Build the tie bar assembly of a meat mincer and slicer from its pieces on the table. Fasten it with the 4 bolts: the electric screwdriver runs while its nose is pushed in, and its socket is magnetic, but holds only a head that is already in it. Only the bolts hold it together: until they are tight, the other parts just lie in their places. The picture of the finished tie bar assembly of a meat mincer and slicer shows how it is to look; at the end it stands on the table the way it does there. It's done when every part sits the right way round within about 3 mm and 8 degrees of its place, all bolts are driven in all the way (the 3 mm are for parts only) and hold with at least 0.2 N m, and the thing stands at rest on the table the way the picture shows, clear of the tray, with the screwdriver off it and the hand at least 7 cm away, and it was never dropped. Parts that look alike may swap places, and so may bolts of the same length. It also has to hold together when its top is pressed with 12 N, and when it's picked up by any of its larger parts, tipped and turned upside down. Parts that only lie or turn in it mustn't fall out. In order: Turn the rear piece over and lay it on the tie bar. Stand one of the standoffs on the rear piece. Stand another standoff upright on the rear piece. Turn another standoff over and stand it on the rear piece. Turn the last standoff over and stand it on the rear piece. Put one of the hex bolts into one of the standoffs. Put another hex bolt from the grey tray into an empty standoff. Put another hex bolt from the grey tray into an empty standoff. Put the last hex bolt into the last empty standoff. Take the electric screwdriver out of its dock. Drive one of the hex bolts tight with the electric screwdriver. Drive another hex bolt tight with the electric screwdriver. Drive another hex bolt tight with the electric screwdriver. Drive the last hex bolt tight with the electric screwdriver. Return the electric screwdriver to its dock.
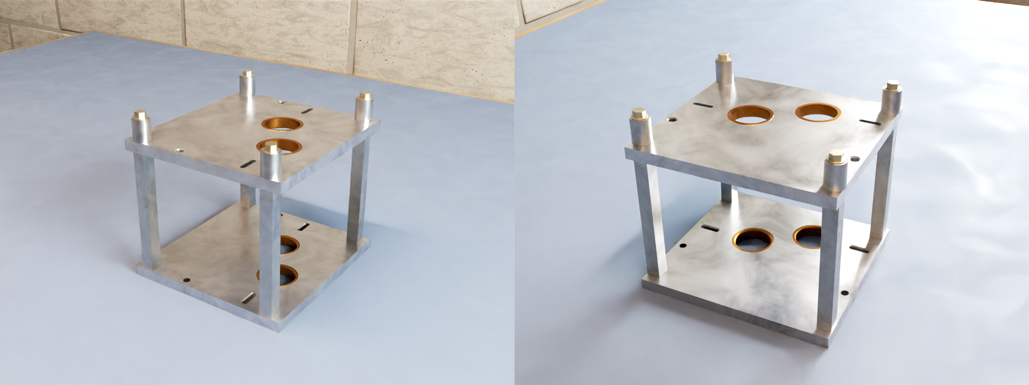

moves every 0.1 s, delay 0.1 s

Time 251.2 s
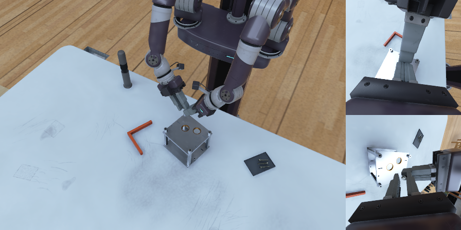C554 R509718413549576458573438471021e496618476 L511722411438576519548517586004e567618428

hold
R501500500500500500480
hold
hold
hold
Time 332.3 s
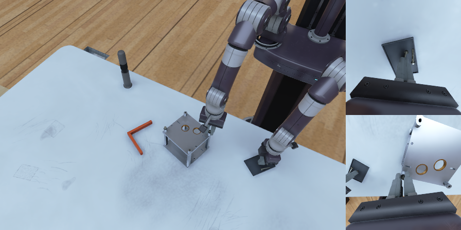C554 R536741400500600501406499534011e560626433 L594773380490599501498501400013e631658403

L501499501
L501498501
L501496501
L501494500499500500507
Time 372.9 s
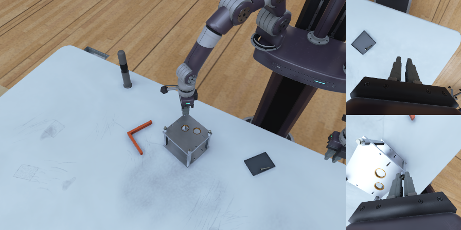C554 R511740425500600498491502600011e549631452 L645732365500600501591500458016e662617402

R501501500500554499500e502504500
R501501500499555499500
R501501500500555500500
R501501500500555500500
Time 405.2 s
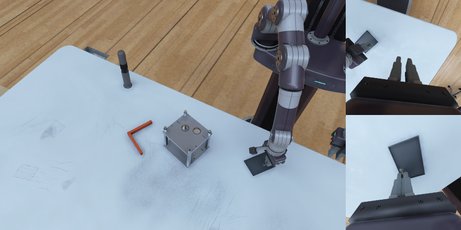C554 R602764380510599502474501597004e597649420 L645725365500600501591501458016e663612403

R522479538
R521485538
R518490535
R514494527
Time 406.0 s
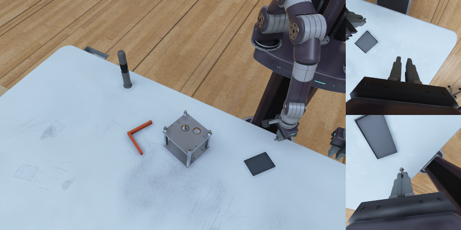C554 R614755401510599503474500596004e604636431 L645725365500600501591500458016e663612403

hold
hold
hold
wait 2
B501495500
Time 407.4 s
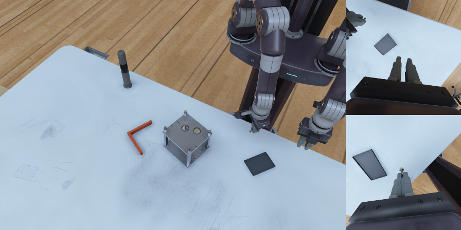C554 R582755414510599504473499596004e571636443 L613725378500600501591501459016e630612416

B509433500
B509432500
R500499500 B508436500
B508439500
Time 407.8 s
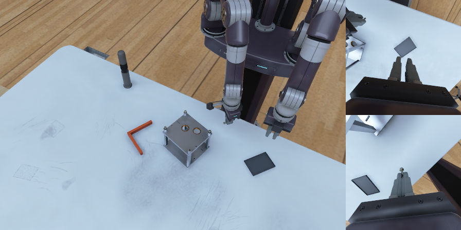C554 R558755423510599503474499596004e551636451 L589725388500600501591500458016e610612424

B507444500
B506451500
B505459500
B505468501
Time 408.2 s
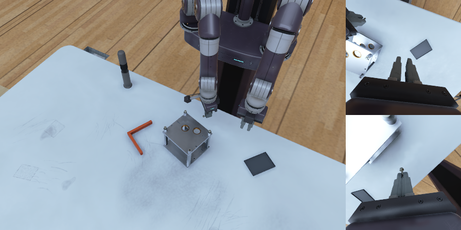C554 R536755432511599503474500596004e529636461 L567725397500600500591500459016e588612433

B503479501
B501490500
hold
hold
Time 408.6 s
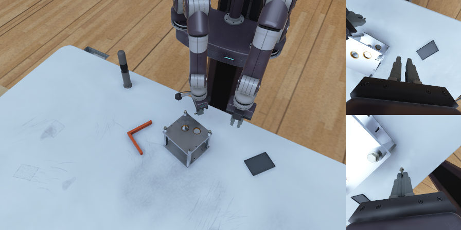C554 R529755435511599503473500596004e519636464 L560725399500600501591500459016e578612437

hold
hold
hold
hold
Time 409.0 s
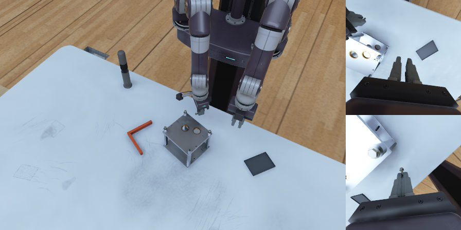C554 R529755434510599503473499596004e519636464 L561725399500600501591501459016e578612437

hold
hold
hold
hold
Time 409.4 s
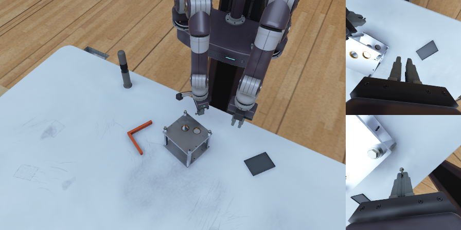C554 R529755435510599503473499596004e519636464 L561725399500600501591500459016e578612437

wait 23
R500498502 L499498502
R502495505500502500500 L495496503502500502500
R504492509501505499500 L489493505504500506500
R506489513502510499500 L481489508506500509500
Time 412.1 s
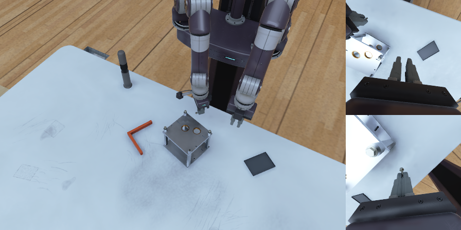C554 R530754436511599503477499597004e520634465 L558724400496600504591505459016e579611437

R508487517504517498500 L472486511508501512505
R508486519505526497500 L462484513509502515500
R506486519506532496500 L456484514508503517500
R504486518507536496500 L453484515507504518500
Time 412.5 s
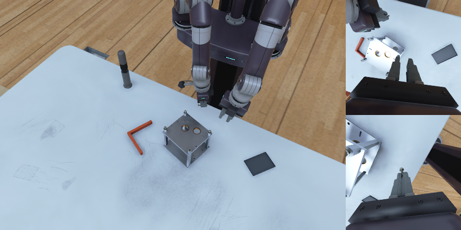C554 R533749442515599505506494600004e520630469 L546719404480597514588524459021e578611437

R503487516508537496500 L453486515505505519500
R502486513508538496500 L453489514502504521500
R499486510508538495500 L455493513500503521503
R497486507508537495500 L462496511499501519500
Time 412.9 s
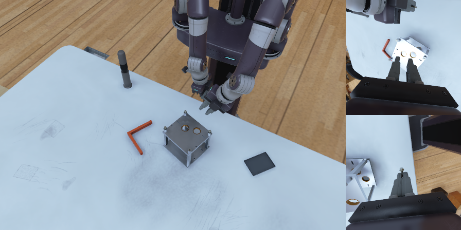C554 R534743448523597505557482580004e518624473 L526714409455587520575549455021e576612438

R495486505509537495500 L469498509499500516496
R493486502509537495500 L480501506499500512500
R491486499509537495500 L489503504499500507500
R490486496508537495500 L495502503499500504500
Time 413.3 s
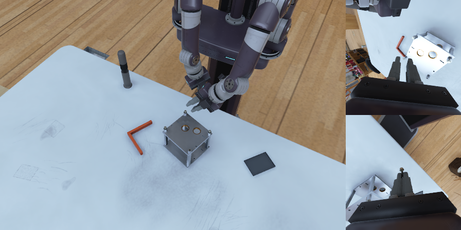C554 R531736449533594501591468528004e512618476 L514714412439577519563562454019e574617439

R489486494508537494500 L499500502
R487486492509536494500
R486488490509536493500
R485488486509537492500
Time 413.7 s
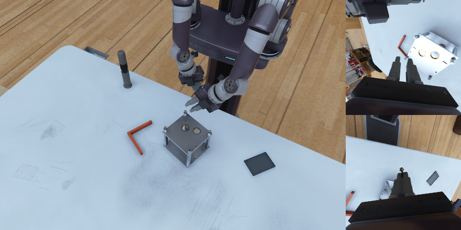C554 R526731446539592494589460478004e508615478 L514714412438576519562563453019e574618439

R484489484509536492500
R483489482509537491500
R484490480508536490500
R484491478508536490500
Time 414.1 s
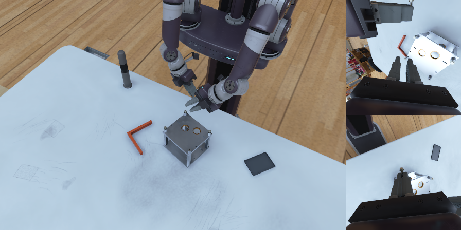C554 R518726437546587482552457426004e500613477 L514714412438576519562563453019e574618439

R484491477509536489500
R483492477509535487500
R484494476509534486500
R485496475509533486500
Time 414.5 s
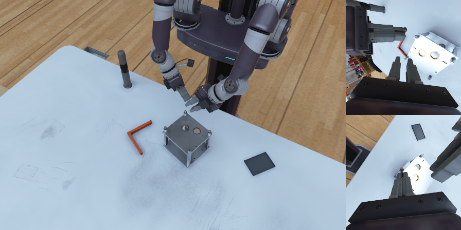C554 R511723426549582470500465406004e494614474 L514714412438576519562563453019e574618439

R488498476508531486500
R491499479507526487500
R494500482505520490500
R497502486503513493500
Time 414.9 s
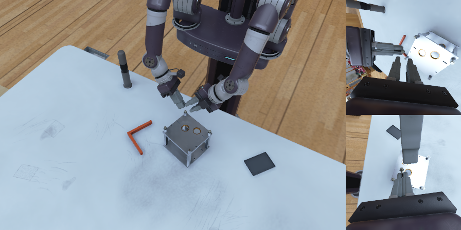C554 R507723417550577460458481411004e491617470 L514714412438576519562563453019e574618439

R499502491502507496500
R500501496
hold
hold
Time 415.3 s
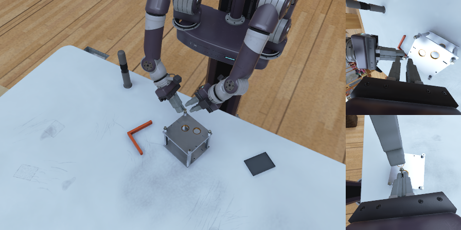C554 R506724414550576458452484414004e490619468 L514714412438576519562563453019e574618439

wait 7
R500499501
hold
hold
hold
hold
L499501501500500499500
L498503502
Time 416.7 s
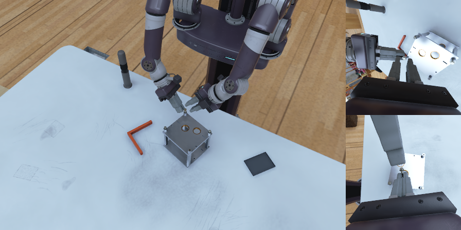C554 R506724414550576458452484414004e490619468 L514714412438576519562563453019e574618439

L496506502500501499500
L495508502500501498500
L494509502
L494508503500500499500
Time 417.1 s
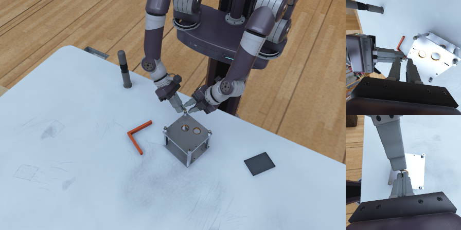C554 R506724414550576458452484414004e490619468 L511718413440577520563561453019e571620438

L496506503
L498503502
hold
L500500501
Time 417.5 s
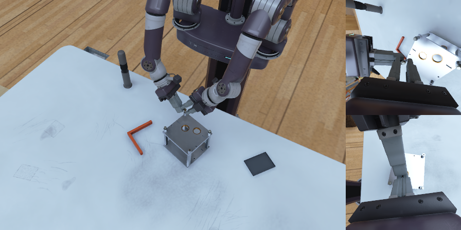C554 R506724414550576458452484414004e490619468 L510720413440578520564561453019e570621437

L500500501500500500481
hold
hold
hold
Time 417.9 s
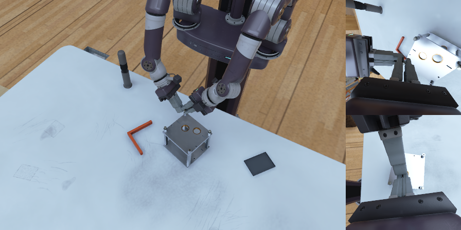C554 R506724414550576458452484414004e490619468 L510720413440578520564561453011e570622437

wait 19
R501499501499500500514
R501499501499500500512
R500499501500500500500
hold
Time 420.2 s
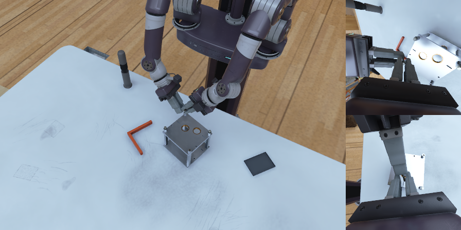C554 R506724414550575457452483414016e490619469 L510720413440578520564561453011e570621437

hold
R498498503
R495495506
R491493509500497502500
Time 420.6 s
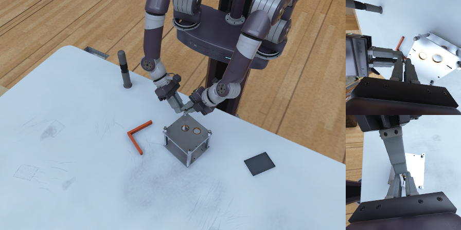C554 R506723415550575458452484414016e490618469 L510720413440578520564561453011e570622437

R488494512501493505500
R484496516502487508500
R480498519502482511500
R477504524503476515500
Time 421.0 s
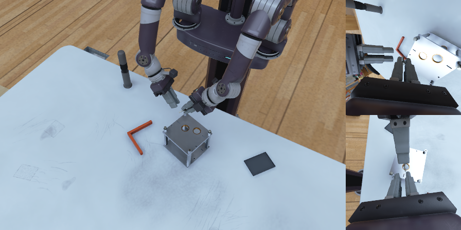C554 R499721420549580465466481408016e488615471 L510720413440578520564561453011e570622437

R475509528503471518500 L501498501
R472512532503469519500 L502497500
R469513535503469519500 L503495499499502500500
R467514536502469519500 L504493495498506498500
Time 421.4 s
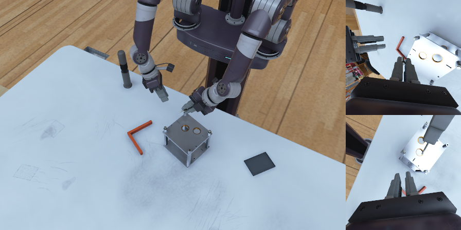C554 R486726434535593488517482403016e485613473 L510719413441578520563561452011e570621437

R467513533501469518500 L505493490496511495500
R470512528500468517500 L505494480493517492500
R474511525500467517500 L504497471489522490500
R481508518500470515500 L502503462486526487500
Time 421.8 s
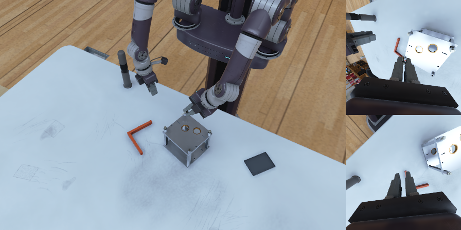C554 R473732447514599499563490423016e483613475 L512717405454585525555549432011e567620432

R487505512500474512500 L500507456484528485500
R492503508500481508500 L501511455483528484500e472514477
R496502505500487505500e501499498 L502513458481527484500e472512481
L501515468482524486500
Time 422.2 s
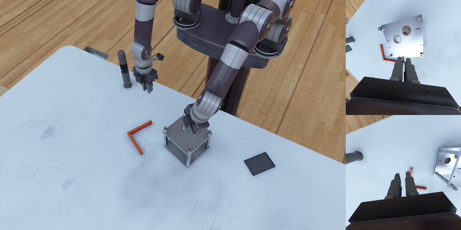C554 R469733450502600500582498443016e484612475 L512720388481596519533525409011e560625424

L501515478484520488500
L501510487488514492500
L501508495493508495500
L501504498496504498500
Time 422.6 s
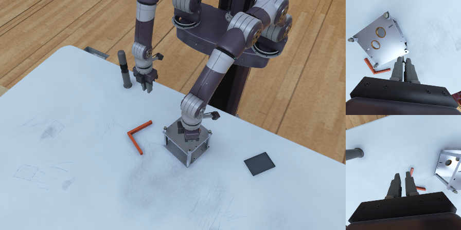C554 R469734450501600501584500446016e484613475 L513726380499600503510503401011e552630422

L501501500
hold
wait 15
L502499501
L504500500
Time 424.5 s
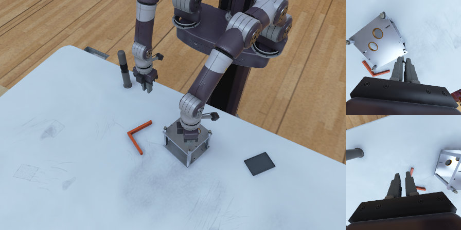C554 R469734450501600501584500445016e484613475 L513727379500600500507500400011e551631423

L505501499
L506501499
L505502499500500499500
L503503500499500499500
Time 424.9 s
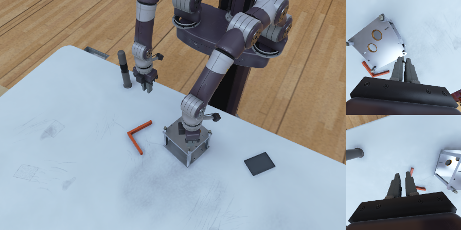C554 R469734450501600501584500445016e484613475 L514728379500600500507500400011e552631422

R501499501 L501504501
L501504501
L501504501
L501504501
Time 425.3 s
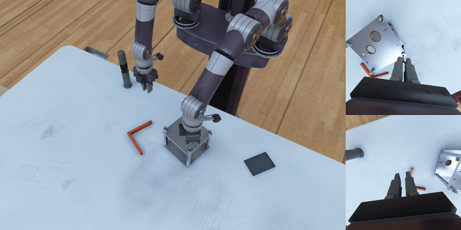C554 R469733450501600501584500445016e484613475 L515730379501600500507500400011e552632422

L500504501
L500503500
L501503500
L501504501
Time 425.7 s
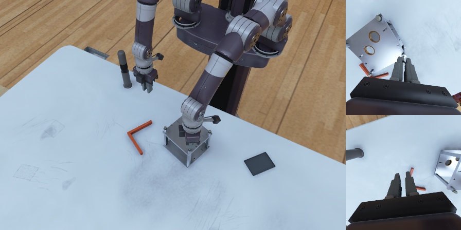C554 R469733450501600501584500445016e484613475 L515732379501600500507500400011e551634421

L501499501
hold
hold
hold
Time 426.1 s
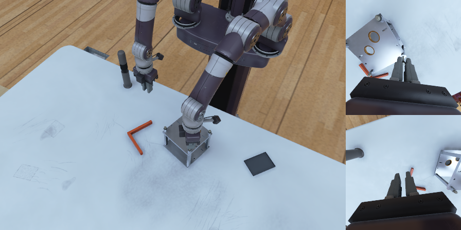C554 R469733450501600501584500445016e484613475 L515732379501600500507499400011e551634422

hold
hold
hold
hold
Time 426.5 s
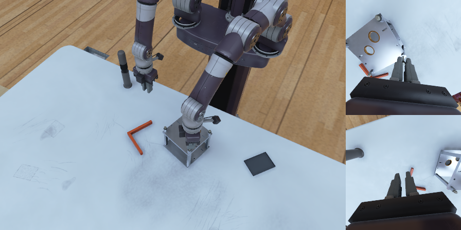C554 R469733451501600501584500445016e484613475 L515732379501600500507499400011e551633422

hold
L501498500
hold
L502499500
hold
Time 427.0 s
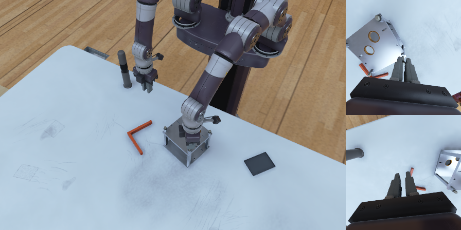C554 R469733450501600501584500445016e484613475 L515732378501600500507500400011e551633421

L501500501
hold
L500500502
L499499501
hold
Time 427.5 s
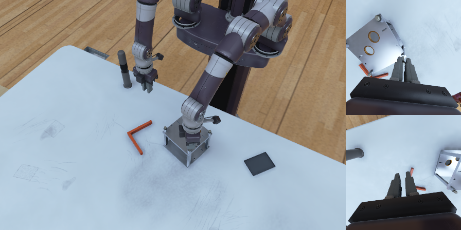C554 R469733450501600501584500445016e484613475 L515732379501600500507500400011e551633422

L500499500
L501500500
L502500501
hold
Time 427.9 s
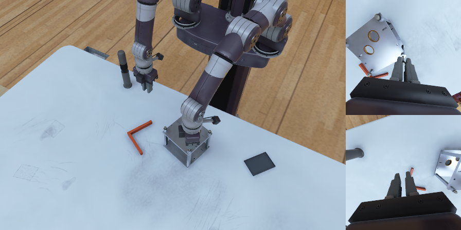C554 R469733450501600501584500445016e484613475 L515732378501600500507500400011e551634421

hold
L501500501
hold
L500500501
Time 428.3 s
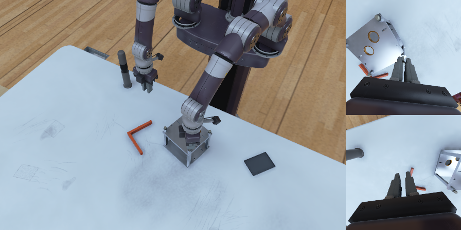C554 R469733450501600501584500445016e484613475 L515733379501600500507500400011e551634421

L500501501
L501502501
L501502501
L501502500
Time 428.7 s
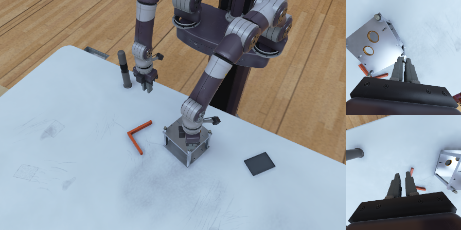C554 R469733450501600501584500445016e484613475 L515734379501600500507499400011e551634421

L501502500
L501503501
L501503501
L501502501
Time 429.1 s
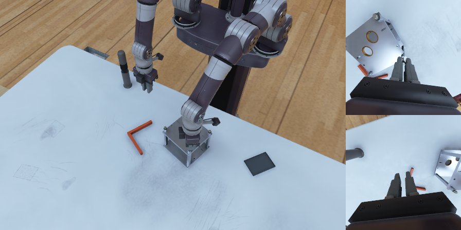C554 R469733450501600501584500445016e484613475 L515735379501600500507500400011e551636421

L501502501
L501502501
L501503501
L501503501
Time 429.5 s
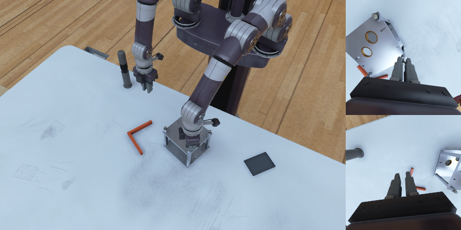C554 R469733450501600501584500445016e484613475 L515737379501600500507500400011e550636421

L501503501
L501503501
L501503501
L501502501
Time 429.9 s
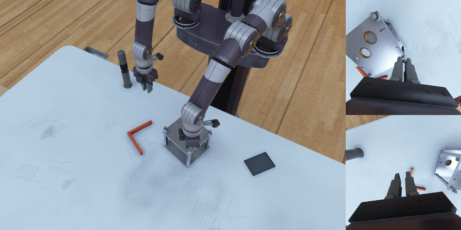C554 R469733450501600501584500445016e484613475 L515738379501600500507500400011e550637420

L501502501
L501502501
L501502501
L500501500
